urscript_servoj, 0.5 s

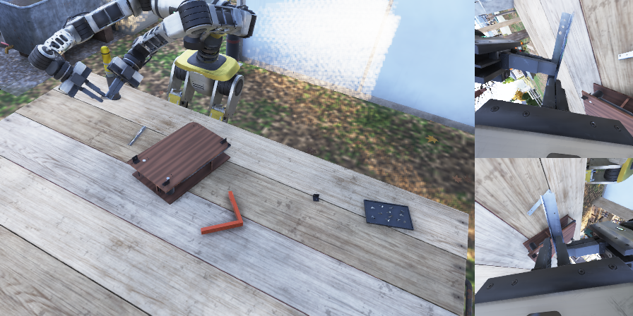R joints 73 26 -62 61 -67 98 -38, 496 -87 199, -37 61 -70, -85 8 52, 11. L joints 114 -2 -122 110 -137 75 -1, 486 -53 212, 86 -8 -51, -36 61 -70, 0. Torso joints 384. Base. Camera 1196 763 921, -65 -30 -70, -46 89 6
servoj([1.2700, 0.4544, -1.0767, 1.0683, -1.1763, 1.7165, -0.6591]) # right
rq_move(230) # right
servoj([1.9852, -0.0276, -2.1301, 1.9138, -2.3946, 1.3077, -0.0168]) # left
rq_move(255) # left
set_torso([0.384])
set_base([0.000, 0.000, 0.0000])

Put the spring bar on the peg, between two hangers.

servoj([1.3094, 0.4562, -1.0681, 1.0117, -1.1655, 1.7681, -0.6825]) # right
servoj([1.9851, -0.0274, -2.1299, 1.9142, -2.3955, 1.3081, -0.0159]) # left
